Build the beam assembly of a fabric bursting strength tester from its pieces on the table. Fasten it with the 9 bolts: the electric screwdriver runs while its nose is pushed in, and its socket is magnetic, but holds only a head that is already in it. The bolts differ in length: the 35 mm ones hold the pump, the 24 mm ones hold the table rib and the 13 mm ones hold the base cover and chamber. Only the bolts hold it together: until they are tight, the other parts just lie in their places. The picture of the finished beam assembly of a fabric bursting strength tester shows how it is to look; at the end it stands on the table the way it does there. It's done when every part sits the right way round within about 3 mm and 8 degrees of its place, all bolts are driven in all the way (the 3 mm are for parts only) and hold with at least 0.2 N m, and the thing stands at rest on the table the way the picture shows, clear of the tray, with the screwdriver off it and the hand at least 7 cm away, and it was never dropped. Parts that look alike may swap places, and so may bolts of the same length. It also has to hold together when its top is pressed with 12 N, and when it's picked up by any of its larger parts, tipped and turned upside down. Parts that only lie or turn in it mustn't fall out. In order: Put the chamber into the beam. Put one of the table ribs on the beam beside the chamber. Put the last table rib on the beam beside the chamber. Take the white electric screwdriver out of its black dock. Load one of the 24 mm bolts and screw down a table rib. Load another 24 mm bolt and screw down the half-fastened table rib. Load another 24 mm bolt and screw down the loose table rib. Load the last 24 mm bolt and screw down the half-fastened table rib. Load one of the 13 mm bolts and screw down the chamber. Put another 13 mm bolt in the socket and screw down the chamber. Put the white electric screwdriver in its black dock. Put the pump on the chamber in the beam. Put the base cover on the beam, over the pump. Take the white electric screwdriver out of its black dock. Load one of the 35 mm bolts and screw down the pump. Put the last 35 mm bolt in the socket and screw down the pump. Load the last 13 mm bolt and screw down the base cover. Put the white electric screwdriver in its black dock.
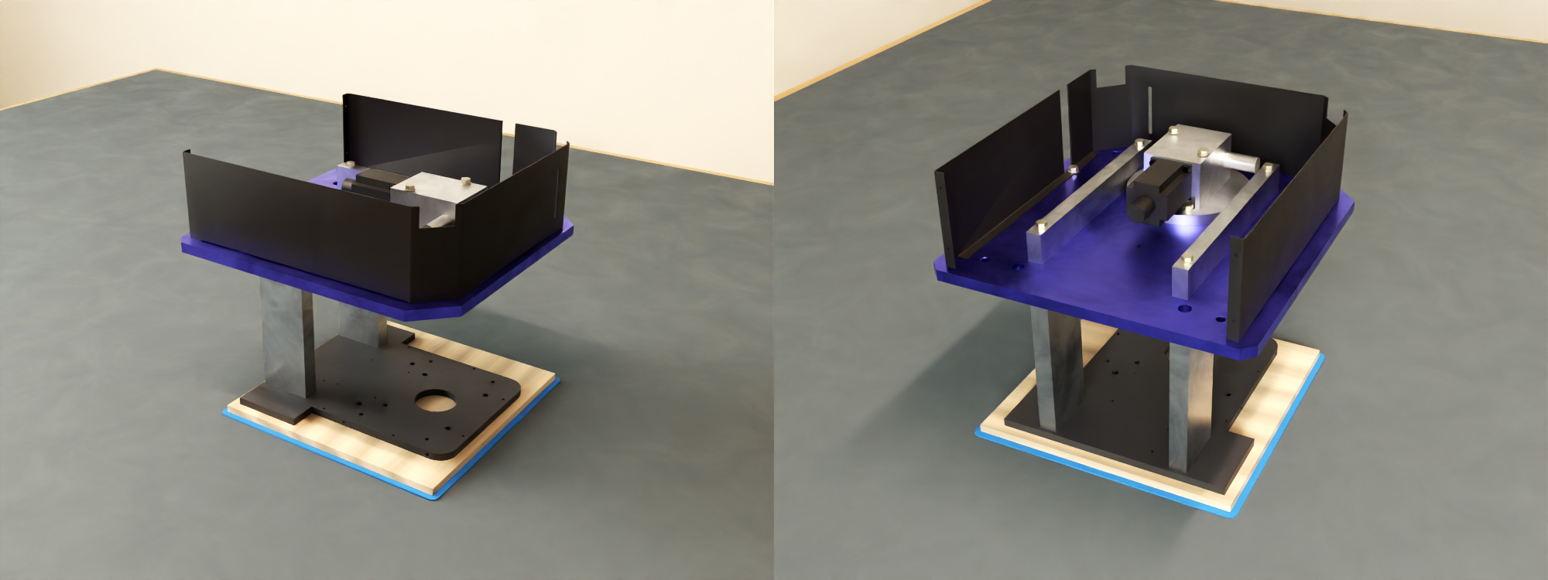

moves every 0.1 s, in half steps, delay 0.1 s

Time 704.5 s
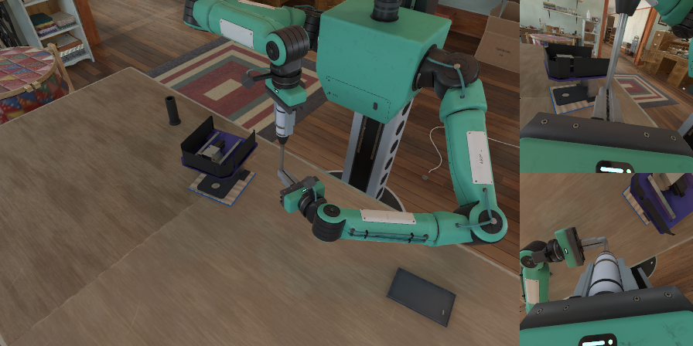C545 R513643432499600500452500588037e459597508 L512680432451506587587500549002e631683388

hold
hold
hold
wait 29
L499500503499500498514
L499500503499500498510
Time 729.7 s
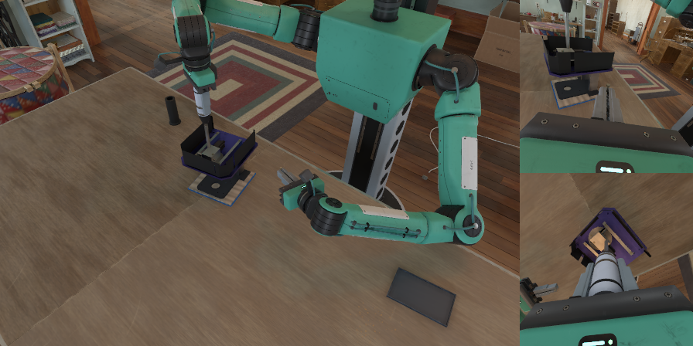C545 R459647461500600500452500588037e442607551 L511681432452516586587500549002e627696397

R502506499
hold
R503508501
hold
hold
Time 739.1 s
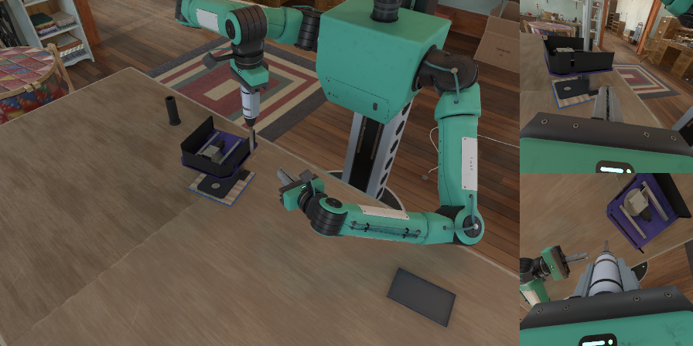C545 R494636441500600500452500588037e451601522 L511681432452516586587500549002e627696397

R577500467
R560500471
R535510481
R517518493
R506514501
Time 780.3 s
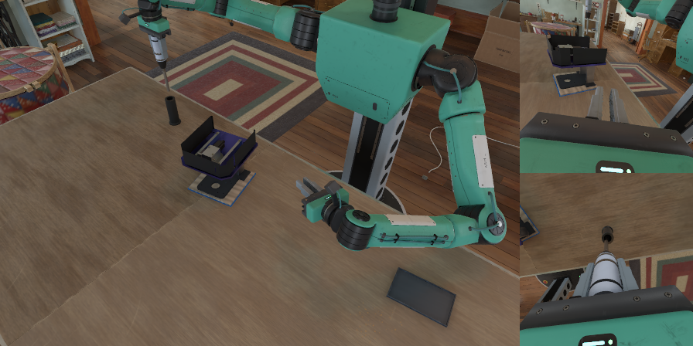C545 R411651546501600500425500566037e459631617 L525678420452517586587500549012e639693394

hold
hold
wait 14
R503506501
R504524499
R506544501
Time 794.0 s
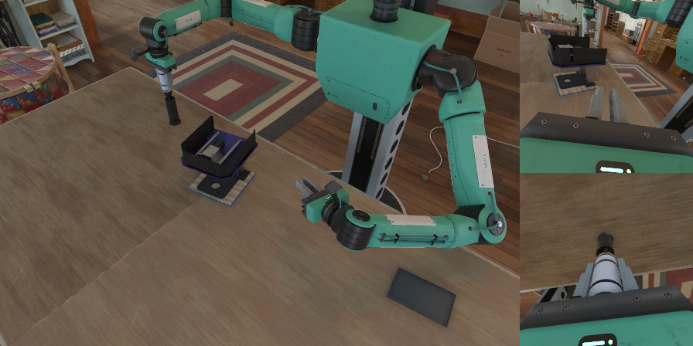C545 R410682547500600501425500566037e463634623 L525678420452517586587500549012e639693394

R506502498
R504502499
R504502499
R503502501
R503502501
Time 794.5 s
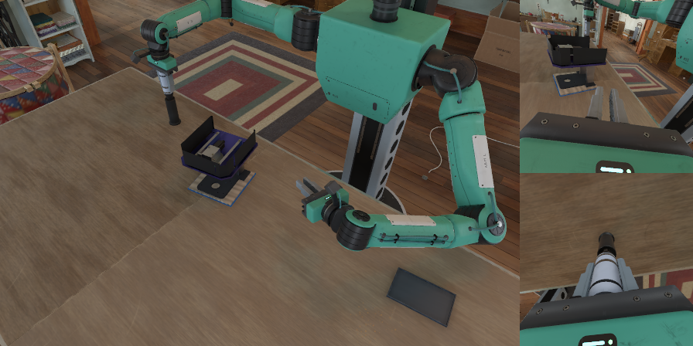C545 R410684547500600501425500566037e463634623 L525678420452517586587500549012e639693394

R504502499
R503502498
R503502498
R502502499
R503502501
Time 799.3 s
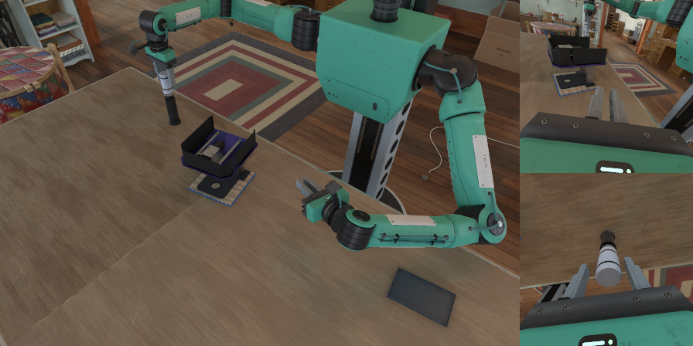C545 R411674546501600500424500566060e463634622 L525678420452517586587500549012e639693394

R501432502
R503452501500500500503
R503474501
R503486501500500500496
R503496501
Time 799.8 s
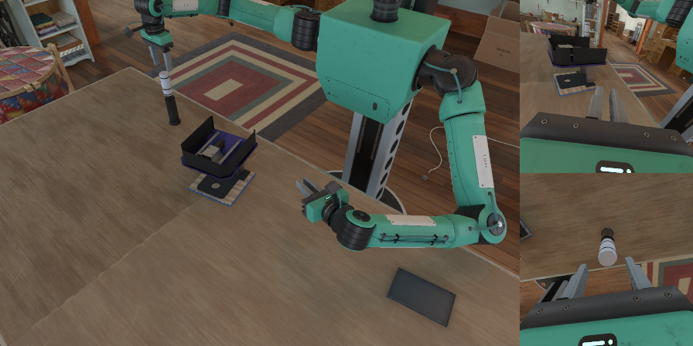C545 R411661547501600500425500566063e461633620 L525678420452517586587500549012e639693394

hold
hold
hold
hold
hold
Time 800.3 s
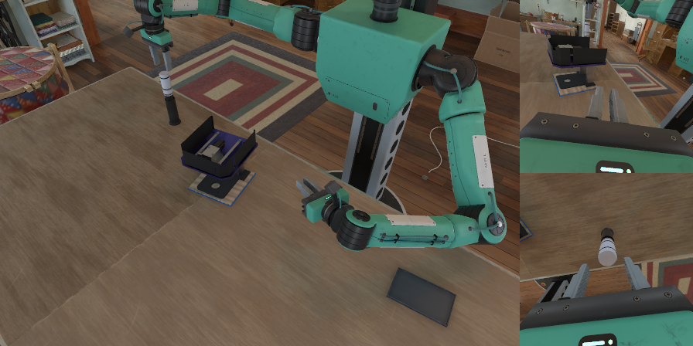C545 R411661547501600500425501566059e461633620 L525678420452517586587500549012e639693394

hold
hold
hold
hold
hold
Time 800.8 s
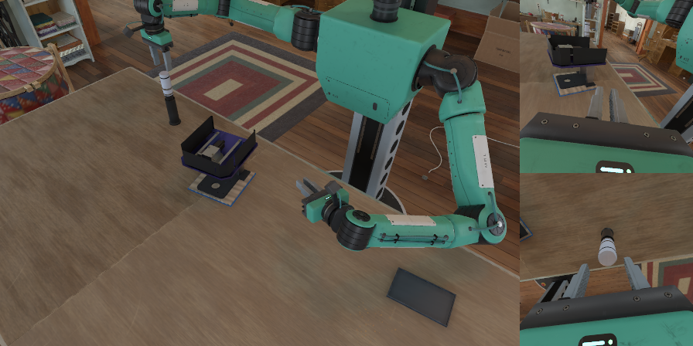C545 R411661547501600500425501566059e461633620 L525678420452517586587500549012e639693394

done
